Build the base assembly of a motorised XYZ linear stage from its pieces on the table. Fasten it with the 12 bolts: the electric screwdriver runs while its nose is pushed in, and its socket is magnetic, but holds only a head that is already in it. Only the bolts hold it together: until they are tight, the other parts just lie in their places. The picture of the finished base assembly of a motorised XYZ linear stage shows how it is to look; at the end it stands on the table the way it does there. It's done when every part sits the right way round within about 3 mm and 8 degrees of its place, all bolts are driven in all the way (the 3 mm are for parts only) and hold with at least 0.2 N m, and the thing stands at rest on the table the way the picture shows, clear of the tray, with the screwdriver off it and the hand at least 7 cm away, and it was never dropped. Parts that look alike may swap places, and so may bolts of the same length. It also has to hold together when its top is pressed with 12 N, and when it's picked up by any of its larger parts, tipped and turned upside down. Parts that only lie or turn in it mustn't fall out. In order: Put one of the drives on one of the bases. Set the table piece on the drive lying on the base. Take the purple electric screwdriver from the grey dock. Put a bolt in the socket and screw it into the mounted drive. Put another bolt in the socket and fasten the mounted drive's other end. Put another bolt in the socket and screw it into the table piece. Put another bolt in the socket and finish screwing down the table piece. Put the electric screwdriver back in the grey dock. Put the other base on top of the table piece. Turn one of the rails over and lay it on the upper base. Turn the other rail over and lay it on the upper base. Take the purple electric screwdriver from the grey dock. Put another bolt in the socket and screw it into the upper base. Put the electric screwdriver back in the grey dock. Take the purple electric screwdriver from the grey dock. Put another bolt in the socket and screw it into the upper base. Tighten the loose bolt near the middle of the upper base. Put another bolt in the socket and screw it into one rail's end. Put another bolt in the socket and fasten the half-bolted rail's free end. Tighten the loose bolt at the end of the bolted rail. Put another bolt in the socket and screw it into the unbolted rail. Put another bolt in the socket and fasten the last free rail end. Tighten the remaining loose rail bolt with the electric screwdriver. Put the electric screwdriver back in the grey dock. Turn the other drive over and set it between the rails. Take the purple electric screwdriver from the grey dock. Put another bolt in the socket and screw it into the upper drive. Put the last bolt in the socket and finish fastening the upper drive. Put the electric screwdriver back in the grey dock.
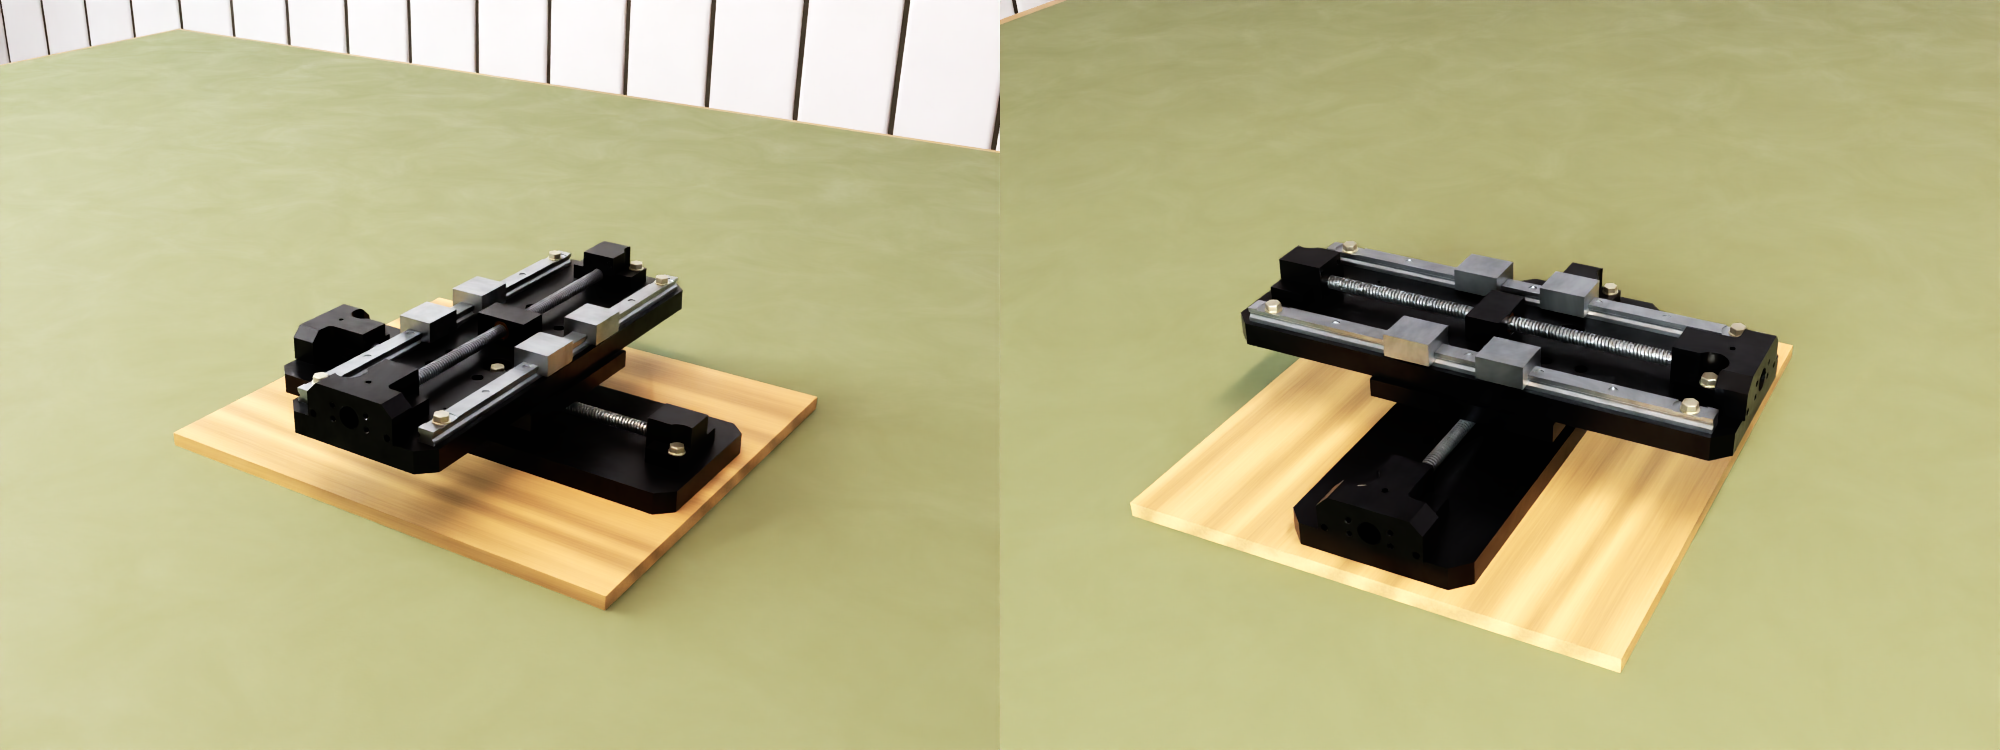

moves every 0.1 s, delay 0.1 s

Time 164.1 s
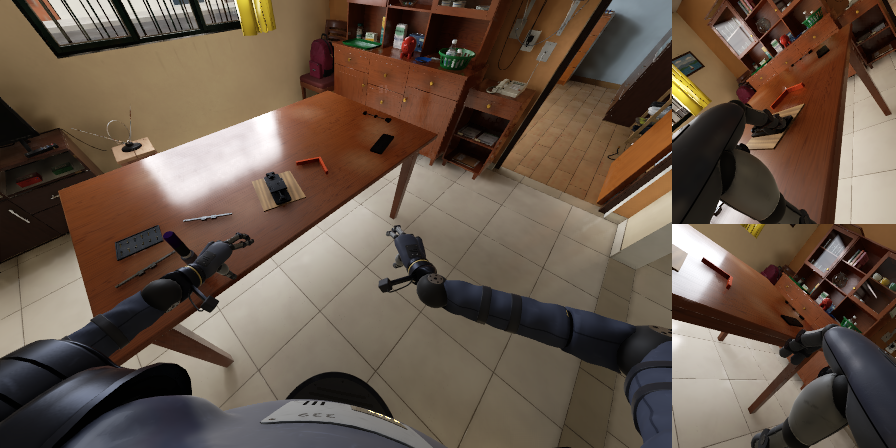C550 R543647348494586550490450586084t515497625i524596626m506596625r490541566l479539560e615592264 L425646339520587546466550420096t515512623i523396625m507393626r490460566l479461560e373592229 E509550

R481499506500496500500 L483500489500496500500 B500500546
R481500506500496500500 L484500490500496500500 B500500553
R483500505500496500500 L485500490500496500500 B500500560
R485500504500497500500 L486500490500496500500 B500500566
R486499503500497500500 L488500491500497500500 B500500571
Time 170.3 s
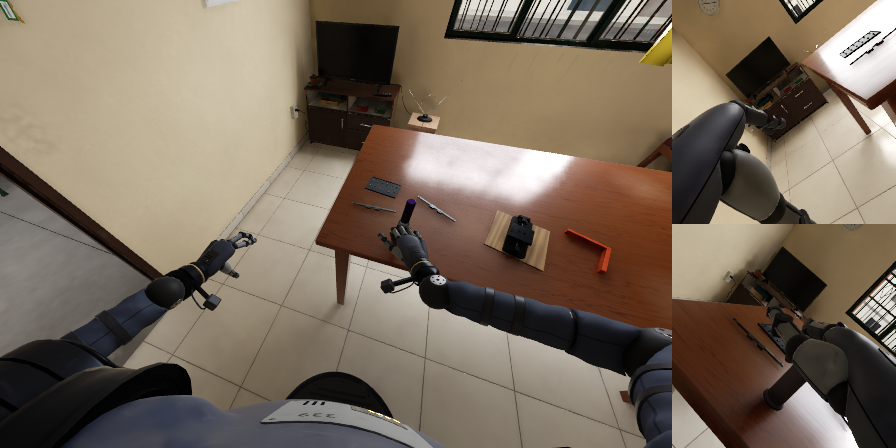C550 R544647347495586550490450586000t567593581i523580605m505584611r487573605l470566590e616592264 L427647340521587546465550421096t515512623i523396625m507393626r490460566l479461560e373593232 E509550

Rl499501501
hold
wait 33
R509493506500499509500
R520484514500498521500
R528482519499498529500
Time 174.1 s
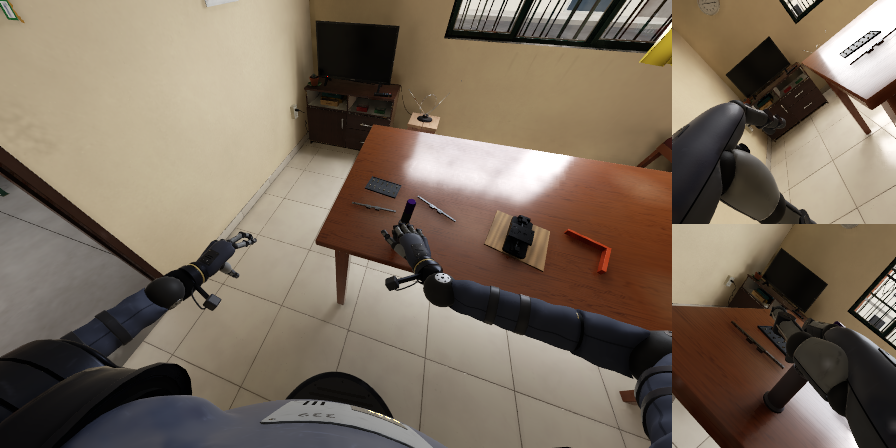C550 R547645349487586550494449586000t564595580i523580605m505584611r487578606l468569591e618591262 L427647340521586546465550421096t515512623i523396625m507393626r490460566l479461560e374593232 E509550

R529484521499497531500
R527489522499497531500
R526494522499497530500
R525498521498497529500
R525501518497498527500
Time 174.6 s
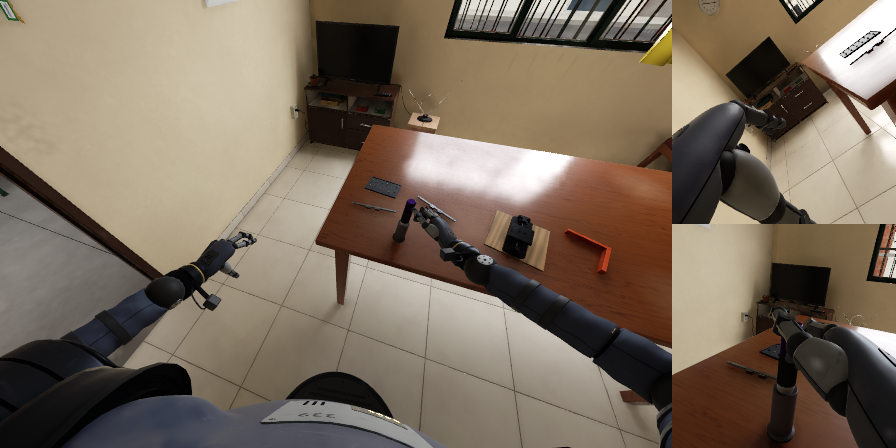C550 R559638361441567545516455588000t564595580i523580605m505584611r487578606l468569591e621594251 L427647340521587546465550421096t515512623i523396625m507393626r490460566l479461560e373593232 E509550

R524501518497498527500e468538497
R524499520498498529500
R524499522498498530500
R524496524497498530500
R522496522497498529500
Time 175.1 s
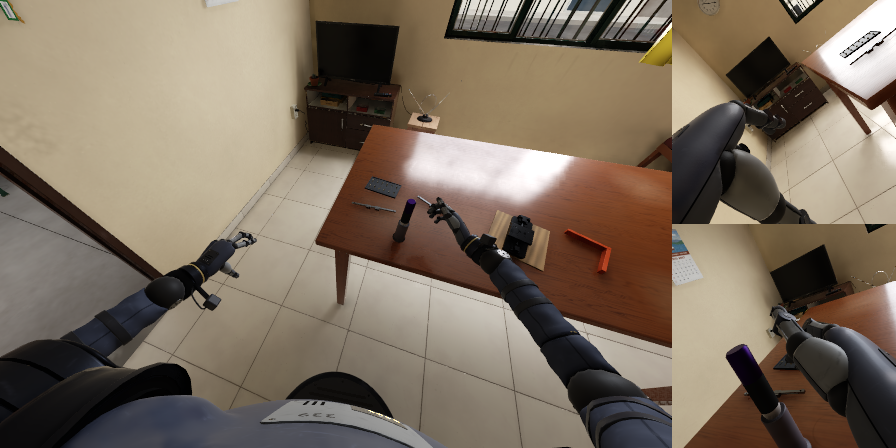C550 R570637370415534540531471591000t564595580i523580605m505584611r487578606l468569591e605611253 L427647340521587546465550421096t515512623i523396625m507393626r490460566l479461560e373593232 E509550

R520496519497498525500
R516496515497498520500
R511497510498499514500
R505499505499500507500
R502499502
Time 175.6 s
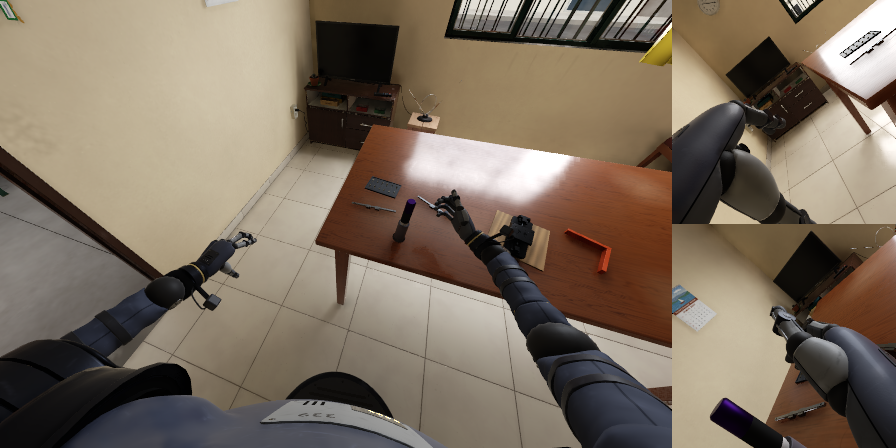C550 R579634379406496535535491593000t564595580i523580605m505584611r487578606l468569591e596608270 L427647340521587546465550421096t515512623i523396625m507393626r490460566l479461560e373593232 E509550

R501499500500500501500
hold
hold
hold
R500501500
hold
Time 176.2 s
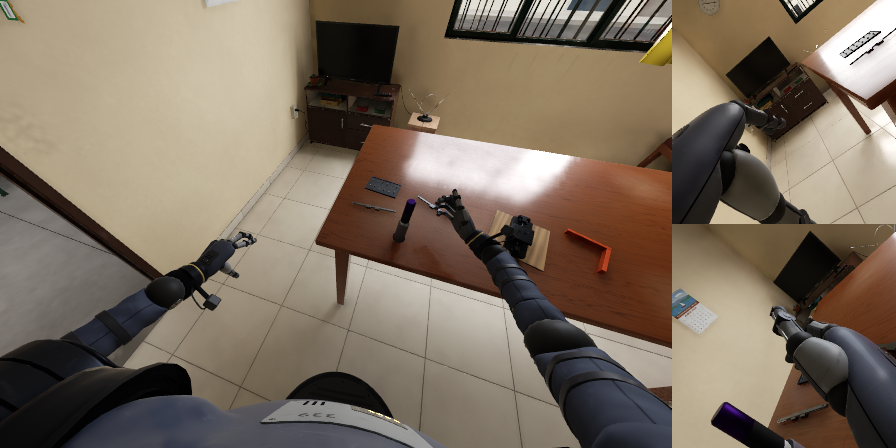C550 R579633379406495535535492593000t564595580i523580605m505584611r487578606l468569591e595608271 L427647340521587546465550421096t515512623i523396625m507393626r490460566l479461560e373593232 E509550

hold
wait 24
R494499502
R480499508
R468499512
R463497513
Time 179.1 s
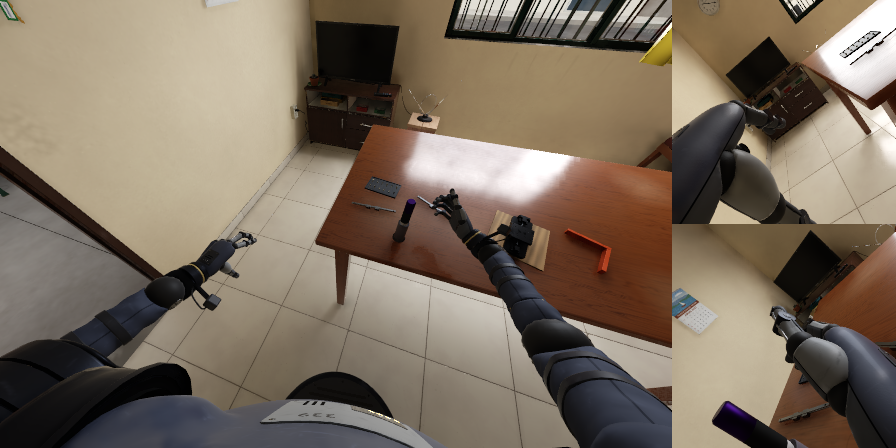C550 R575633381406495535535492593000t564595580i523580605m505584611r487578606l468569591e593608272 L427647340521587546465550421096t515512623i523396625m507393626r490460566l479461560e373593232 E509550

R464498510
R467499505
R471500501
R476499497
R478499494
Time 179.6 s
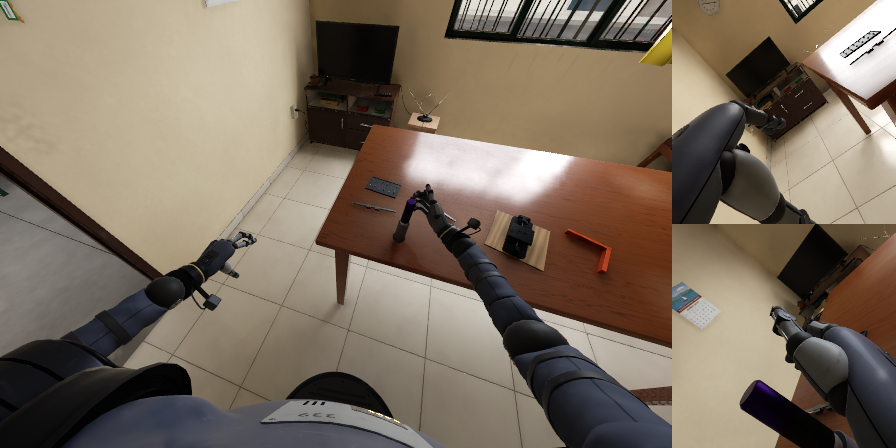C550 R557633385406495535535492593000t564595580i523580605m505584611r487578606l468569591e587612272 L427647340521587546465550421096t515512623i523396625m507393626r490460566l479461560e373593232 E509550

R480499493
R481500492
R482501492
R485501493
R492500497
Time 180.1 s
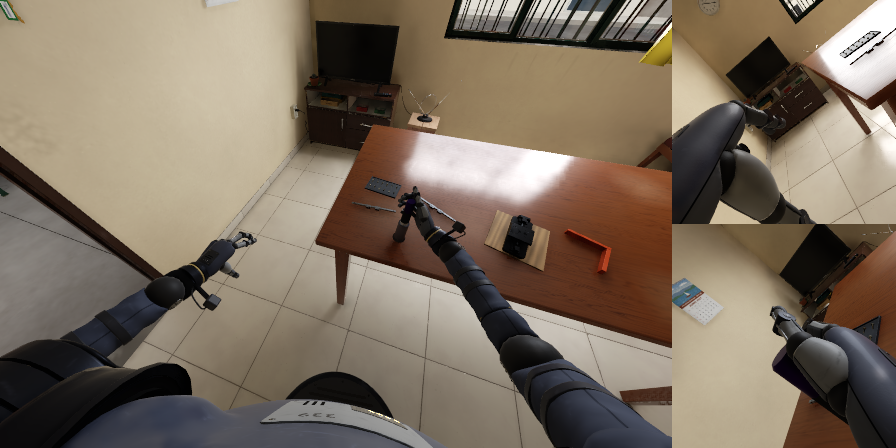C550 R547632381407495535535492593000t564595580i523580605m505584611r487578606l468569591e586616266 L427647340521587546465550421096t515512623i523396625m507393626r490460566l479461560e373593232 E509550

hold
hold
R498501499
hold
Ri500493497m500492497r500493496l501494497
Ri499478483m500476481r501477481l502482484
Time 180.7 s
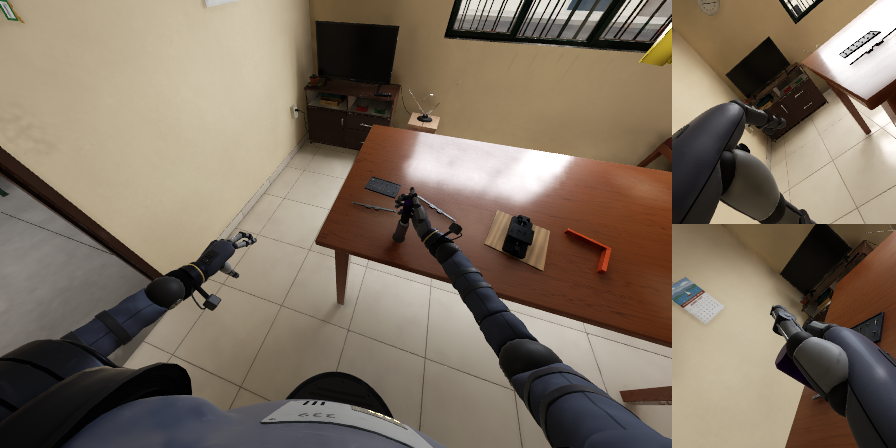C550 R545632380406495535535492593000t565596579i523580605m505583611r487578606l468568591e586617265 L427647340521587546465550421096t515512623i523396625m507393626r490460566l479461560e373593232 E509550

Ri500495496m500494496r500494496l501496497
Ri500496498m499496497r500497498l501498498
R501501499i500497497m499497497r500497497l502498498
Ri500495497m500495496r500496497l501497498
Ri500495496m500495496r500495496l500497497
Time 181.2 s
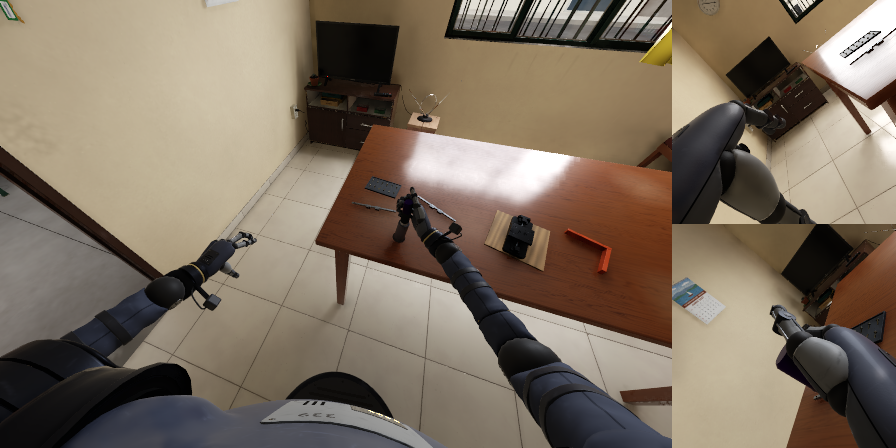C550 R544632380406495535535492593000t565596579i522564594m504566599r488562594l470559585e585617266 L427647340521587546465550421096t515512623i523396625m507393626r490460566l479461560e373593232 E509550

Ri500496496m500496496r500496496l500497497
Rm500496496r500496496
Ri500496496m500496496r500497496
Ri500497497m500497497r500498497
Rm500497497r500498497
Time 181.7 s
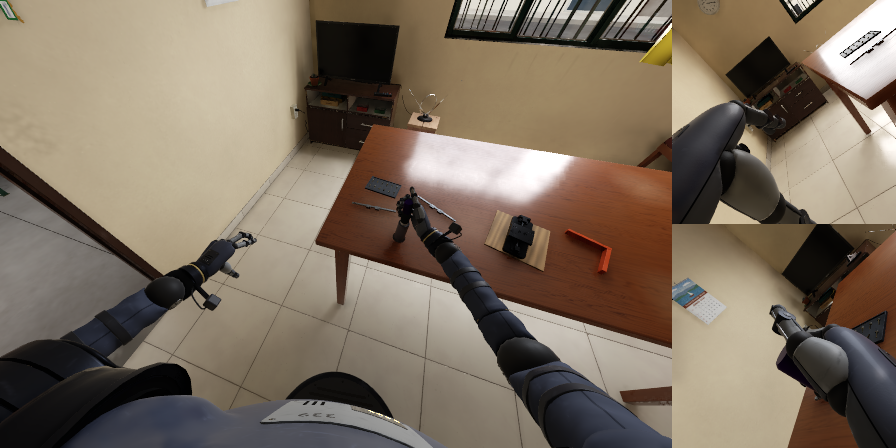C550 R544632380406494534535492593000t565595579i522560592m505560594r488557589l469557584e585617266 L427647340521587546465550421096t515512623i523396625m507393626r490460566l479461560e373593232 E509550

Ri500497497m500497497r500498497
Rm500497497
Rm500498497r500498497
R501501498499501498500i500497497m500498497
Rm501498497r501498497
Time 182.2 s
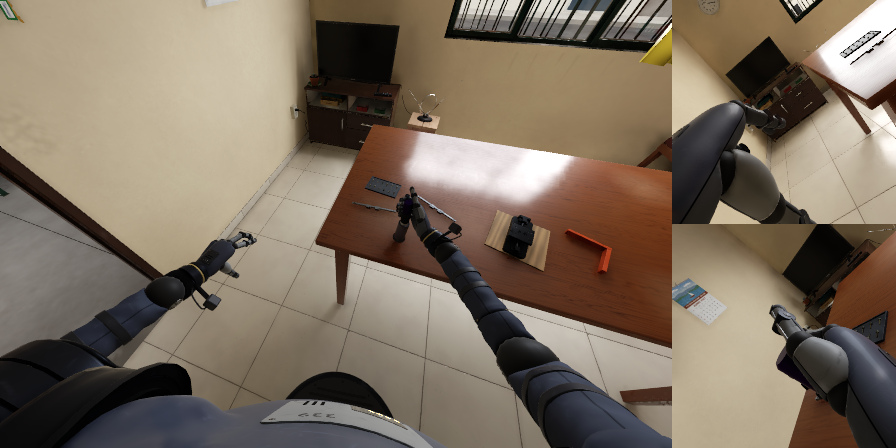C550 R544632380406494534535491593000t566595579i522559591m504557590r487555587l470557583e585617266 L427647340521587546465550421096t515512623i523396625m507393626r490460566l479461560e373593232 E509550

Rm500498497
Ri500497497m500498496
Rm500498496r500498497
hold
Rm500498496
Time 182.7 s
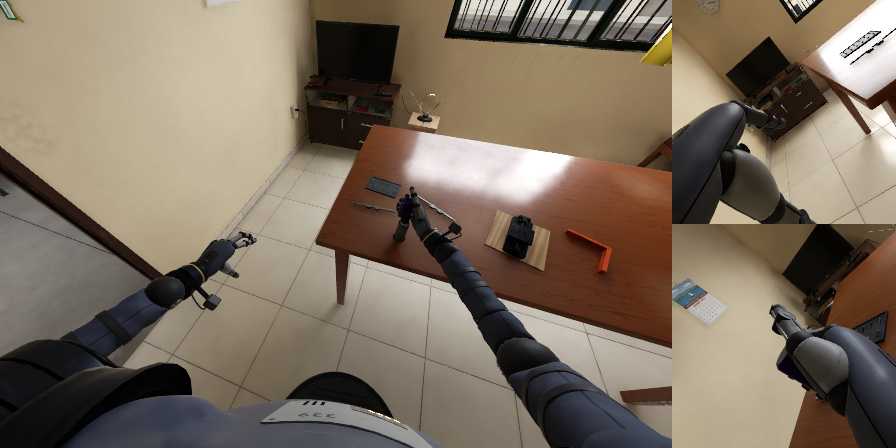C550 R544632380406494535535492593000t566595579i523558591m505555589r488554586l470556583e585617266 L427647340521587546465550421096t515512623i523396625m507393626r490460566l479461560e373593232 E509550

Rr500498497
R501500498
R501495498i500497497m500498496
R502487498r500498497
R502476499m500498496l501499499
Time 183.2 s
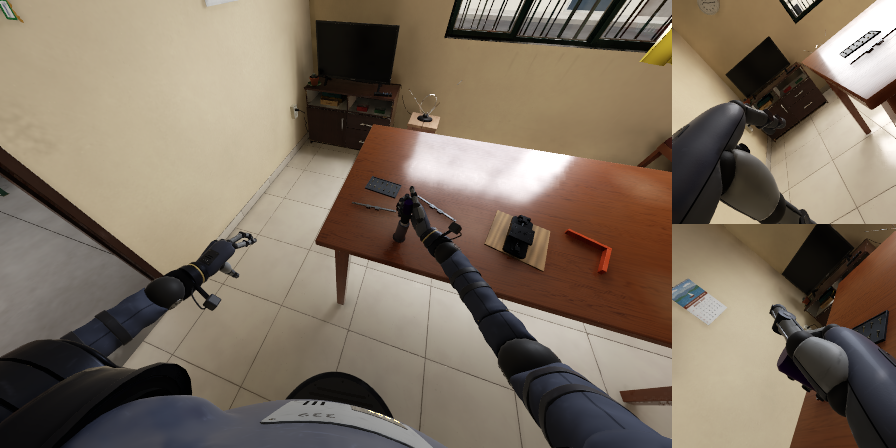C550 R544632380406494535535492593000t566596579i523557590m505554588r488552586l470556583e585617265 L427647340521587545465550421096t515512623i523396625m507393626r490460566l479461560e373593231 E509550

R503467500i499498497m500498496r500498497
R503462500l500499499
R503462501i499498497m500498496r500498497l500499499
R503466500i500498497l500499499
R503471500i500498497m500498496l500499499
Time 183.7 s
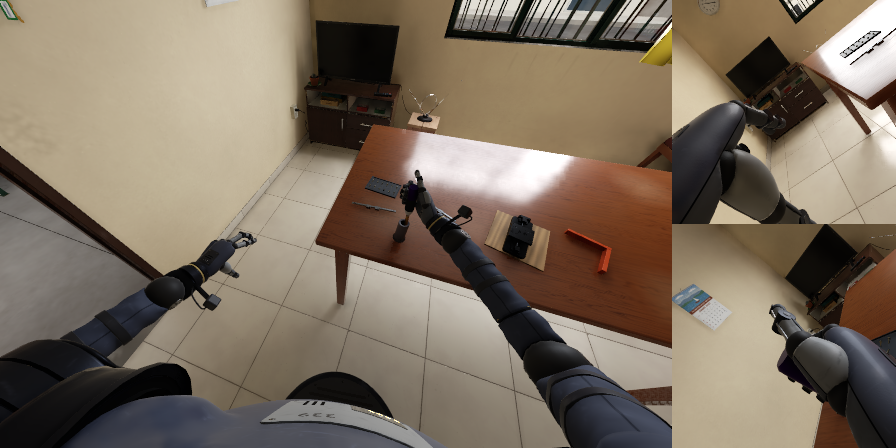C550 R544614380407493535536492593000t566595579i521555590m505552587r488550584l470555582e594613264 L427647340521587546465550421096t515512623i523396625m507393626r490460566l479461560e373593232 E509550

R504479500i501498497r500498497l500499499
R503487500i501498497m500498496r500498497l500499499
Ri500498497l500499499
Ri500498496m500498496r500499497l500499499
Ri500498496r500499497l500499499
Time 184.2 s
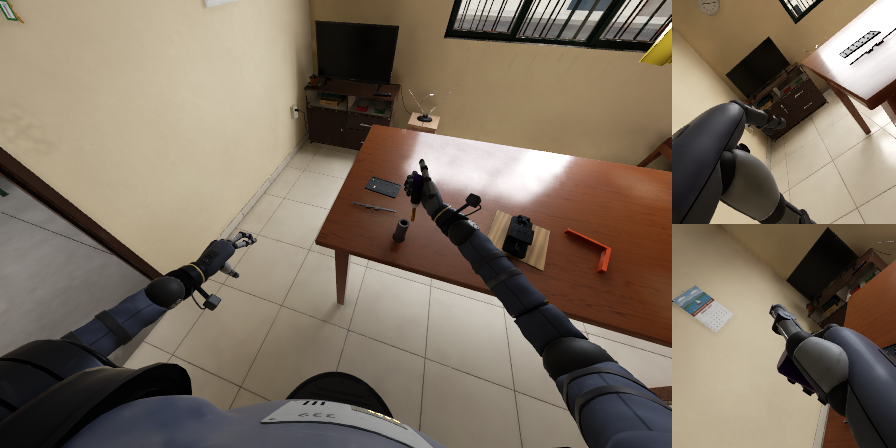C550 R545607380407495535536492593000t566596579i522553589m505549585r488548582l470553580e600609264 L427647340521587546465550421096t515512623i523396625m507393626r490460566l479461560e373593232 E509550

R500499499500500499500i500498496r500499497l500499499
Ri500498496m500498496r500499497l500499499
R500499500i500498496r500499497l500499499
Ri500498496r500499497
Ri500498496m500499496r500499497l500499499
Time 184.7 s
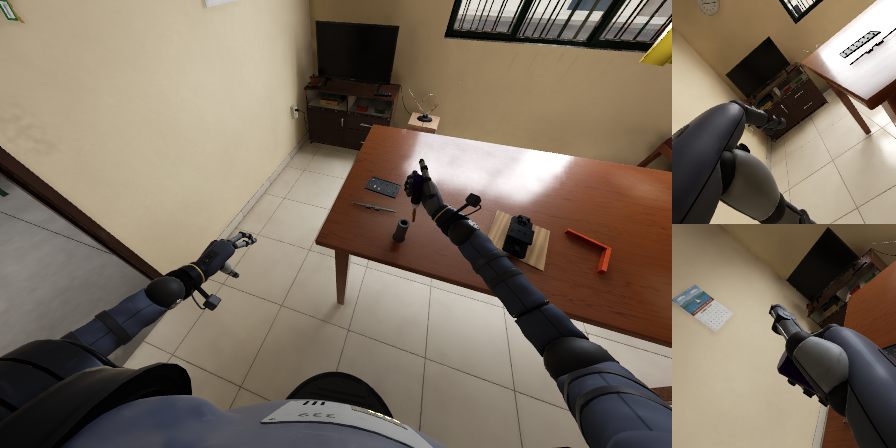C550 R545607380407496535536491593000t566595579i522551588m505547584r488546580l470552579e600609264 L427647340521587546465550421096t515512623i523396625m507393626r490460566l479461560e373593232 E509550

Ri500498496r500499497
Rm500499496r500499497l501499499
Ri500498496r500499497l501499499
Rm500499495
Rr500499497l500499499
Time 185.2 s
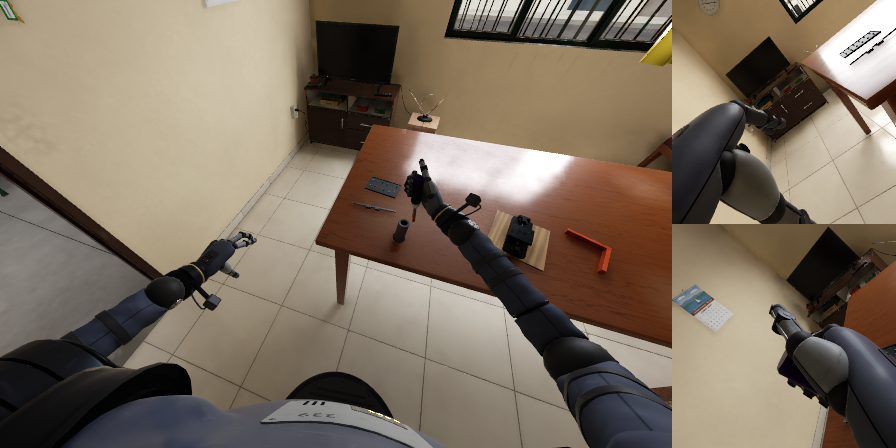C550 R545607380407496535536491593000t566595579i522549588m505546584r488544580l471550578e600609264 L427647340521587546465550421096t515512623i523396625m507393626r490460566l479461560e373593232 E509550

Ri500498495m500499495
Rr500499496l500499499
Rm500499495
Ri500498495l500499499
Rm500499495r500499496
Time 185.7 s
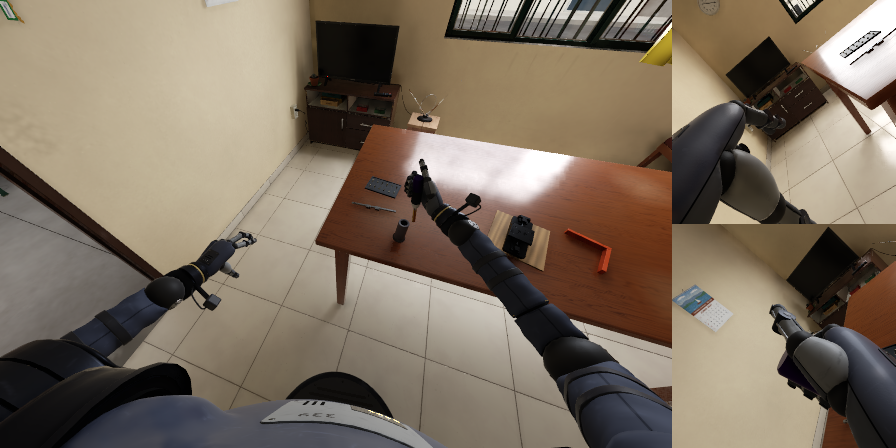C550 R545607380407496535536491593000t566596578i522548587m505545583r488543579l471549577e600609264 L427647340521587546465550421096t515512623i523396625m507393626r490460566l479461560e373593232 E509550

Rl500499499
Ri500498495
Rm500499495r500499496l500499499
hold
Rl500499499
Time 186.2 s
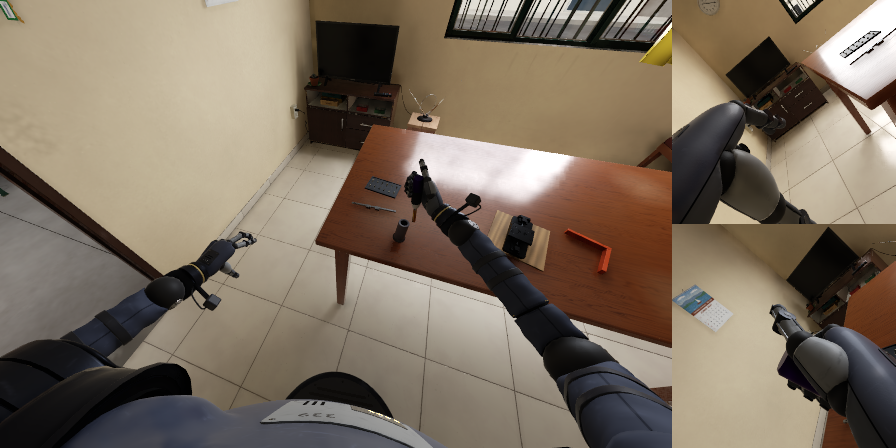C550 R545607380407496535536491593000t565596579i522547587m505544582r488542578l471548577e600609264 L427647340521587546465550421096t515512623i523396625m507393626r490460566l479461560e373593232 E509550

Rm500499494
Ri500498495l500499499
hold
Rr500499496l500499499
Ri500499494
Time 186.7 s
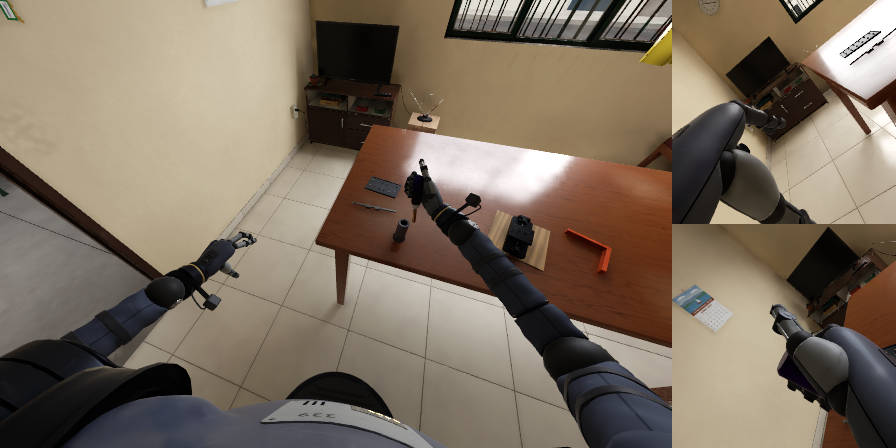C550 R545607380407496535536491593000t565596579i521546586m505543582r489541578l471547576e600609264 L427647340521587546465550421096t515512623i523396625m507393626r490460566l479461560e373593232 E509550

Rl500499498
Ri500499494r500500496
Rm500500494
hold
Ri500499494r500500496
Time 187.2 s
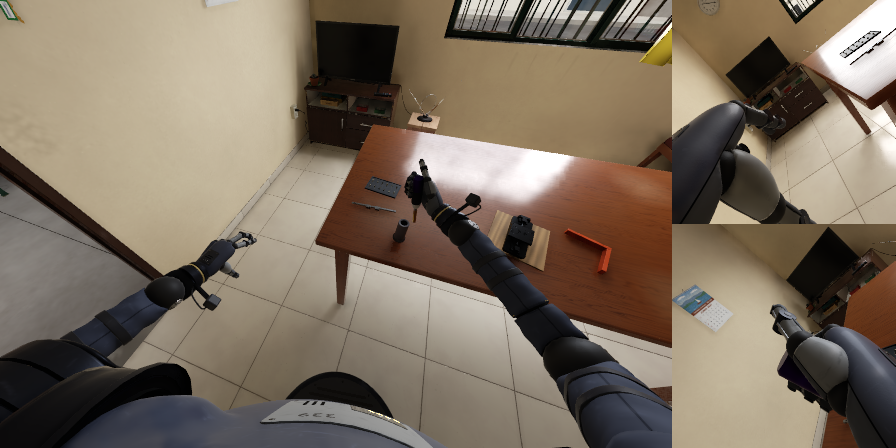C550 R545607380407496535536491593000t565596579i521545586m505542581r489540577l471546575e600609264 L427647340521587546465550421096t515512623i523396625m507393626r490460566l479461560e373593232 E509550

Rm500500494
hold
hold
Rr500500496
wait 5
R500498500
R500491499
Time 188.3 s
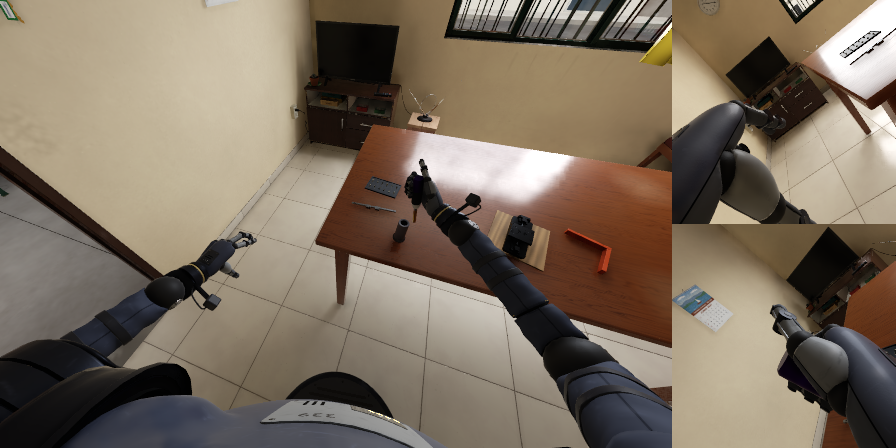C550 R545607380407496535536491593000t565596579i521545586m505542581r489540577l471546575e600609264 L427647340521587546465550421096t515512623i523396625m507393626r490460566l479461560e373593232 E509550

R499485499e511489503
R500486500
R500491500
hold
hold
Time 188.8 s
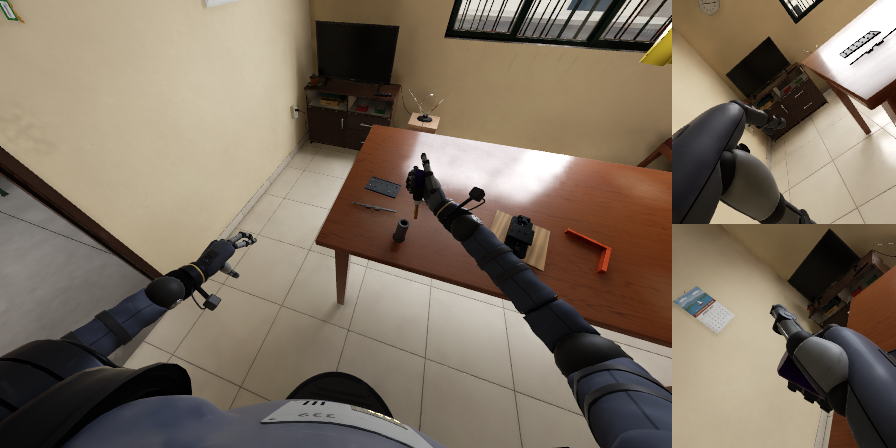C550 R544602380407495536536492593000t565596579i521545586m505542581r489540577l471546575e604605265 L427647340521587546465550421096t515512623i523396625m507393626r490460566l479461560e373593232 E509550

hold
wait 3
B501500499
R502499499 L502500501 B506500494
R508499497500501500500 L506500503500501500500 B515500486
R517501496499503500500 L512500508500503500500 B525499475
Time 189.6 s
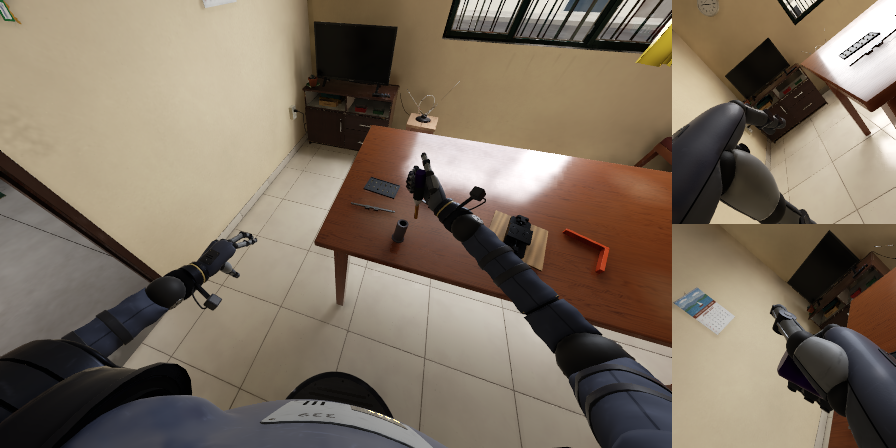C550 R545601380407495536536491593000t565596579i521545586m505542581r489540577l471546575e604605266 L428646341521586546465550421096t515512623i523396625m507393626r490460566l479461560e374593232 E509550

R522503496499504499500 L516501512499504500500 B535499466
R524503495500504499500 L518501512499504500500 B544498458
R520500494500503500500 L516500509500504500500 B552498452
R519500493500503500500 L515500508500504500500 B558497445
R516499494500503500500 L513500507500503500500 B563497440
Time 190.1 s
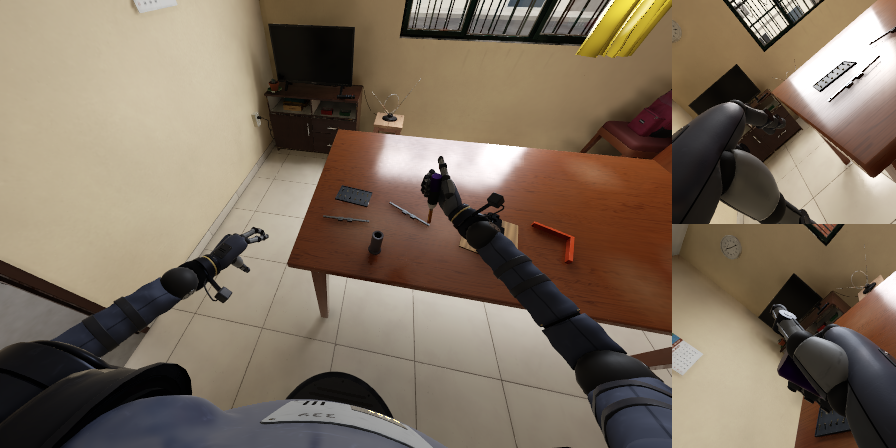C550 R556601377409496542542492590000t565596579i521545586m505542581r489540577l471546575e607605258 L436647345524586544460550424096t515512623i523396625m507393626r490460566l479461560e373594235 E509550

R516501494500503500500 L512500507500503500500 B566496436
R513500495500502500500i500499494m500500494 L510500505 B569496434
R509500496 L507499503500502500500 B569496433
R504499498500501500500 L504499500500501500500 B568496435
R500500499r500500496l500499499 B566496437
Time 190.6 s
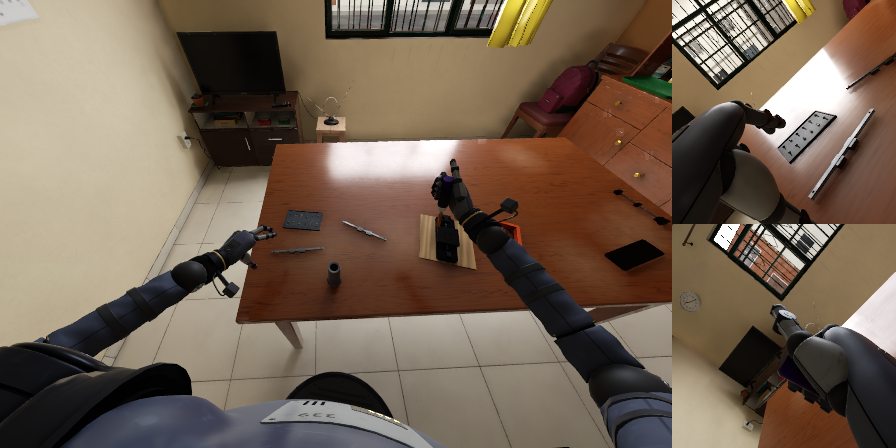C550 R562601374411495545546492589000t565596579i521545586m505542581r489540577l471546575e609606253 L440647347526587543456550425096t515512623i523396625m507393626r490460566l479461560e372595239 E509550

R497499500500499499500 L498499497500499500500 B562496442
R494499502 L495499496 B556497447
R490498503500498500500l500499498 L492499494500498500500 B549497455
R485498504500497500500r500500496 L489499492501497500500 B541498462
R483497505500497499500 L486499491501496500500 B531498471
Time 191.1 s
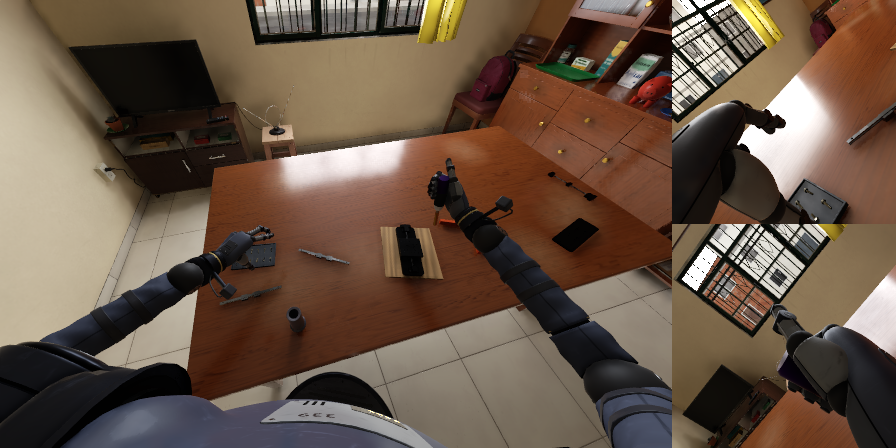C550 R558602375410495543544492590000t565596579i521544586m505541581r489539577l471545575e609605254 L438647345525587543458550424096t515512623i523396625m507393626r490460566l479461560e372594239 E509550

R480498505500497499500 L484499489500496500500 B522499481
R478497505500496500500i501499494m500500494r500500495 L483498488500496500500 B512499490
R476497506500496500500 L482499488501496500500
R480498505500497499500 L484499490501496500500
R487498502500498499500i500499494 L490499493
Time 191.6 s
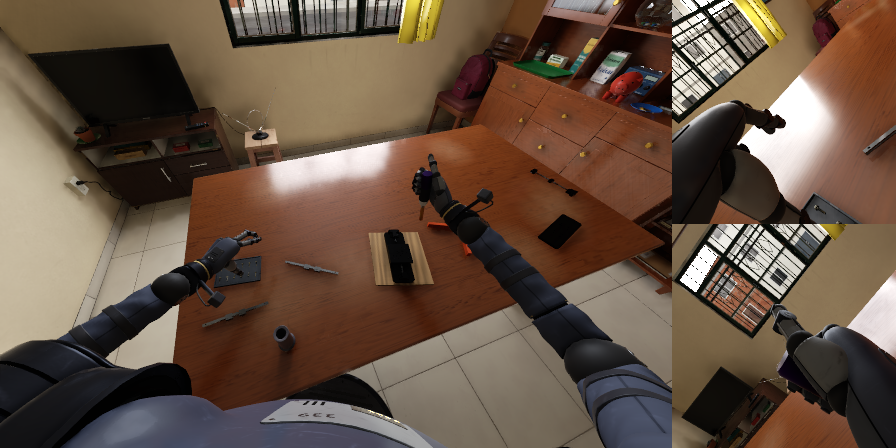C550 R547602379407495537537492592000t565596578i522544585m505541581r489539576l471545575e606605262 L429647341522587545464550422096t515512623i523396625m507393626r490460566l479461560e373593234 E509550

R496500501500499499500
R499500502 L499501500
hold
hold
R498499499 L499499499500499500500
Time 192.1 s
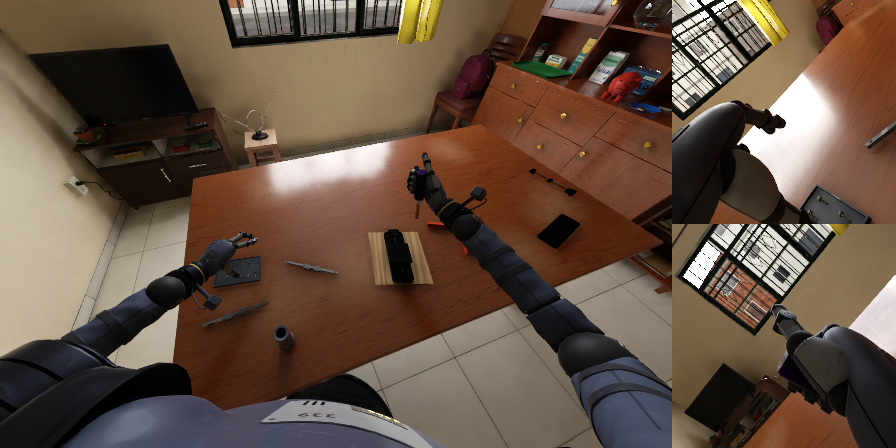C550 R545602380407496536536492593000t565596578i521544585m505541581r489539576l471545575e604605265 L427647340521586546464550421096t515512623i523396625m507393626r490460566l479461560e373593232 E509550

L499499499
hold
B500500500
hold
L500500500
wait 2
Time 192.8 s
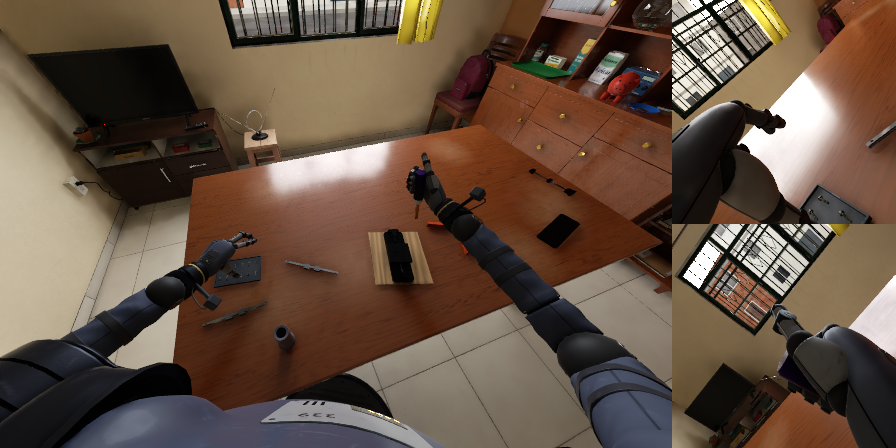C550 R545602380407496536536491593000t565596578i521544585m505541581r489539576l471545575e604605265 L427647340521586546465550421096t515512623i523396625m507393626r490460566l479461560e374593232 E509550

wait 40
Lm499503500
Li497498499m498524498
Li494498499m498551480
Li493498499m500553461
Lm502535458
Lm502513473
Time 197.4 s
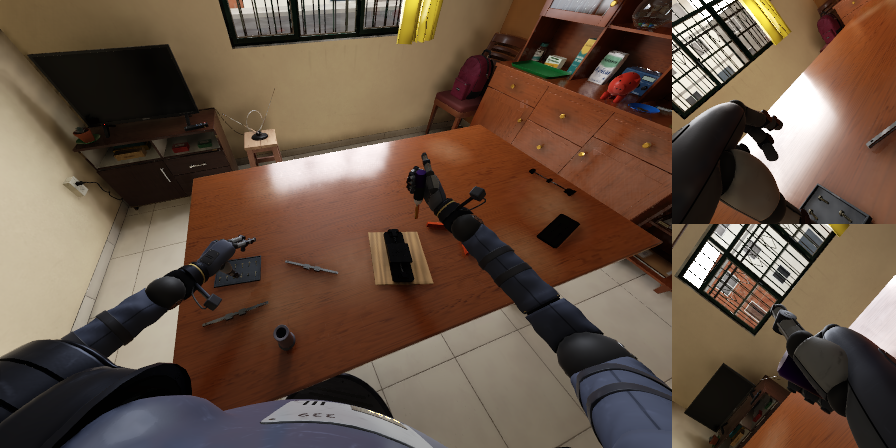C550 R545602380407496536536491593000t565596578i521544585m505541581r489539576l471545575e604605265 L427647340521586546465550421078t515512623i518395624m504443606r490460566l479461560e374593232 E509550

Li499500500
Lm500502493
Lm500500495
hold
Lm500500499
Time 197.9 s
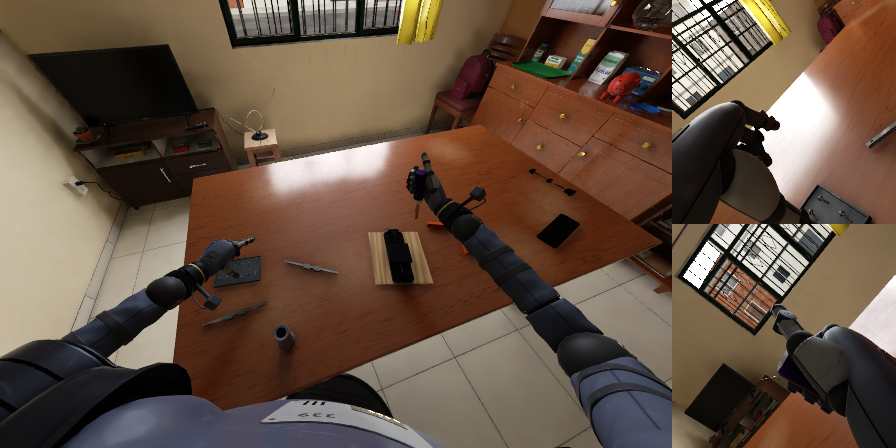C550 R545602380407496536536491593000t565596578i521544585m505541581r489539576l471545575e604605265 L427647340521587546465550421071t515512623i515394624m506457576r490460566l479461560e374593232 E509550

R498499496501498500500 L499499500t500491501i500505501
R490499481504491500500 L497495499498497500500t500485501i499512502
R483499465507484501500 L493493498496493500500t500485498i500512501
R480499457509481502500 L491496497495491500500t500488493i500513494
R479499455510480502500i500499494 L489502497494490499500t501488485i500512489
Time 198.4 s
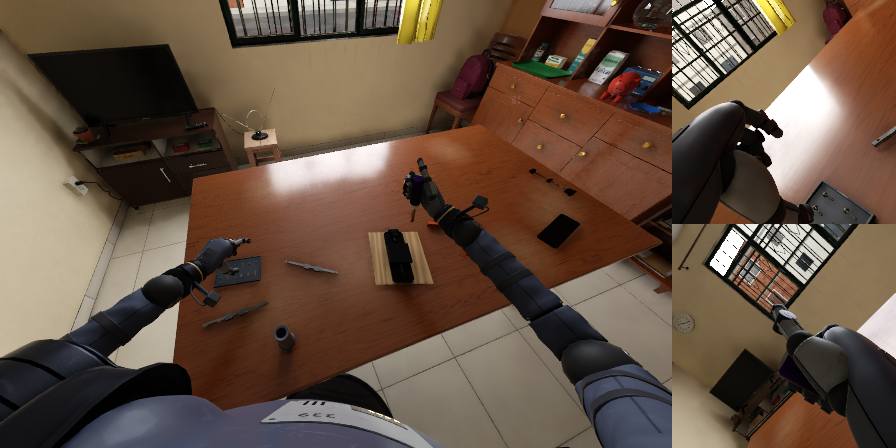C550 R540601370402492520521485597000t565596578i521544585m505541581r489539576l471545574e605606262 L425645339518588543470547417049t515496623i515407625m506457575r490460566l479461560e374593230 E509550

R478499456510480502500 L487506497492487499500t501490485i501513483
R478500457509480503500 L483508497490484499500t501489489i501511488
R478500456509480504500e495508495 L480508496489482498500t501488495i501510493
R478499455508479505500 L479508495489481497500i501510499
R478498455508479505500r500500495 L477509495488479496500t501490500i501512500
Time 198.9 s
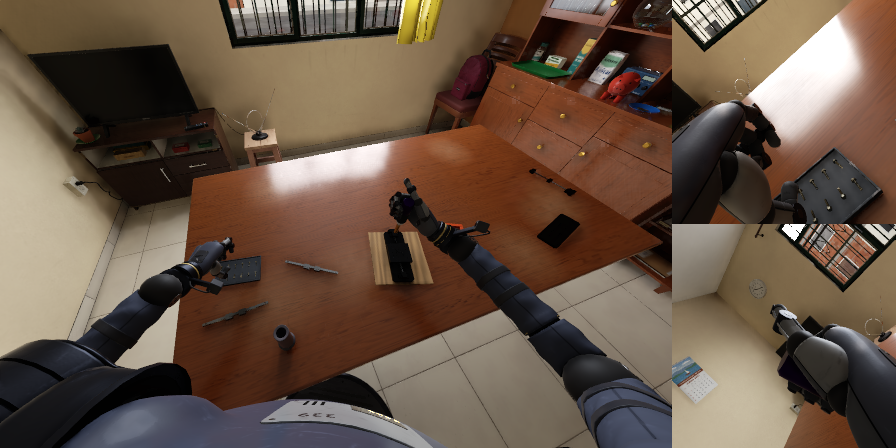C550 R528601345403485483488469594000t565596578i521543585m505541580r489539576l471545574e605609258 L416649337511594532496532405021t517478606i516427608m506457575r490460566l479461560e380600225 E509550

R479497456508480506500 L475510495488478495500i502511500
R478497456507480507500 L474510495488478494500i501505500
R477497455507479507500m500500494 L475510495488478493500t500495500i500504500
R476498455507479507500 L478509495490480493500t500503499i500503499l500500499
R476499456506480507500 L482508496492483494500t501496496i502511495m500500497r500500498l500500498
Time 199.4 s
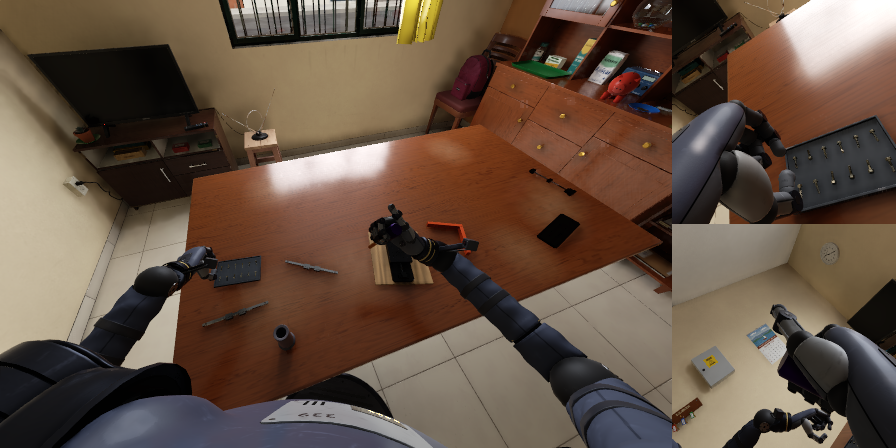C550 R517599320418479447460455580000t565596578i521543585m505540580r489538576l471545574e601612257 L403654334513598515537509408005t517468607i518439608m506457574r490460566l479461560e388608225 E509550

R476500456505480508500l500499498 L487505497494488496500t501489493i503515491r500500497l500500497
R477500458505481509500e479512503 L492502498496493498500t502486493i503513492m500500497r500500497
R479500462504482508500 L496501499498497499500t501491497i500504498m500500497r500500497l501500497
R483499468503485506500m500500494r500500495 Lt499504505i498490506m500500503r500500502l500500502
R488499478503489504500 Lt499505504i498490505m500500502r500500502l500500502
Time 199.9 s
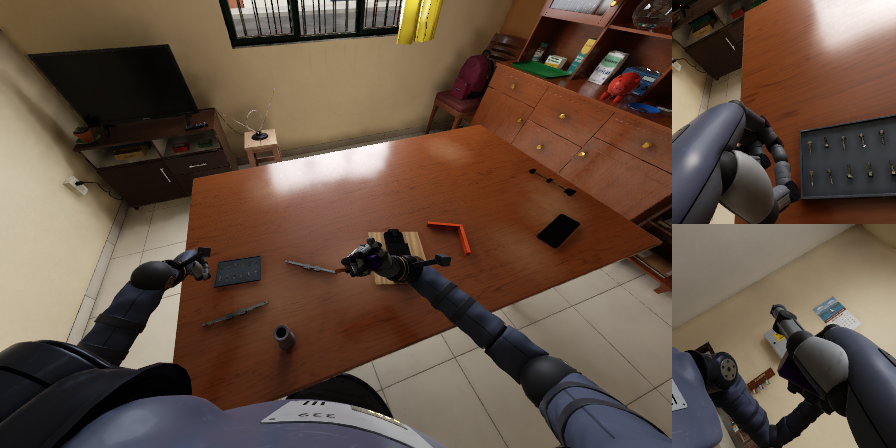C550 R507599297445473421444442559000t565596578i521543585m505540580r489538575l471544574e592617258 L399656332517598509552499414000t518461602i520449603m506457570r490460562l479461556e390611227 E509550

R493500487502494503500 Lm500500502l499500503
R497500494501497501500i500499494 Lm500500501r500500502
R499500498501499500500m500500493 Ll500500501
hold
R500499500
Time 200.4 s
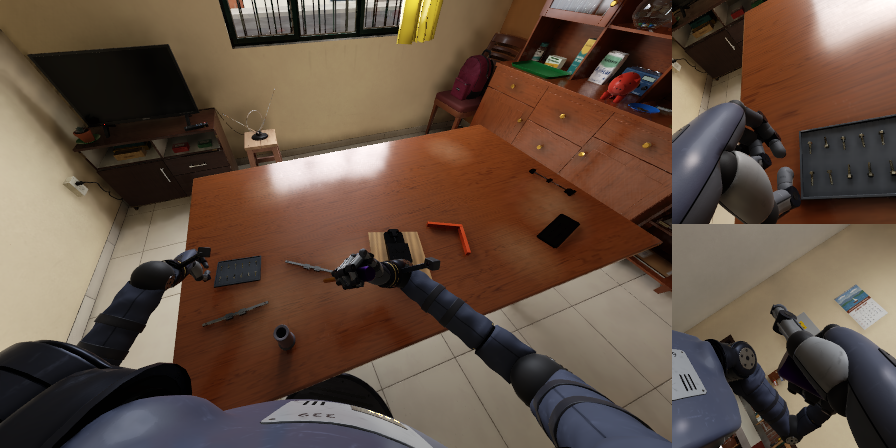C550 R504599292452473416441439553000t565596578i521542585m505539580r489538575l471544574e589619259 L399656332517598509551500414003t517466606i518440608m506457574r490460566l479461559e390611227 E509550

Ri501499493r500500495
hold
hold
hold
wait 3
R500500500501500501500
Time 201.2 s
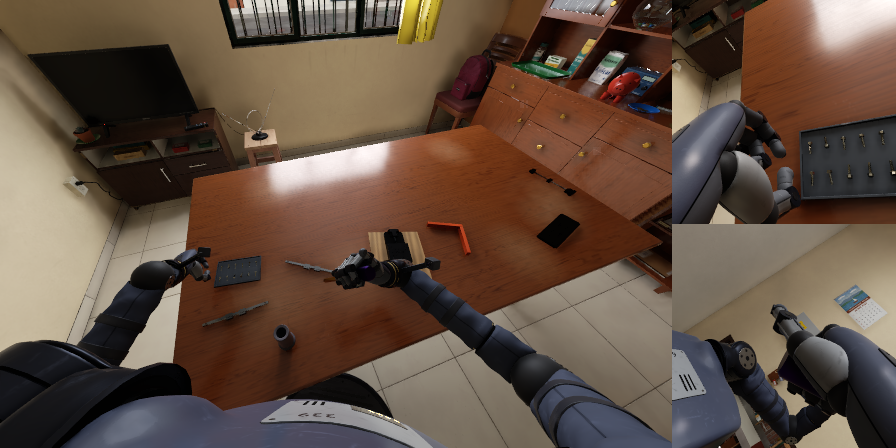C550 R504599292452473416441439553000t565596578i522542585m505539579r489537575l471543574e589619260 L399656332517598509551500414003t517466606i518440608m506457574r490460566l479461559e390611227 E509550

hold
hold
hold
R500499499
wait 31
L506500503501496500500
